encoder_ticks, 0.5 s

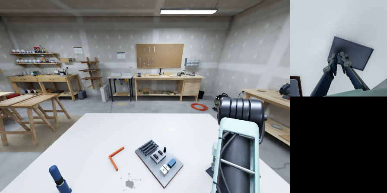R joints 29 42 -14 99 14 41 -18, 424 -327 47, 0 0 -100, -53 -85 1, 12. Torso joints 307. Base. Camera 13 135 721, 93 0 -37, 0 -100 0
2379,2521,1889,3175,2203,2515,1843,12,307,0,0,2048

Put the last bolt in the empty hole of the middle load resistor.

2381,2530,1892,3174,2205,2508,1842,12,307,0,0,2048
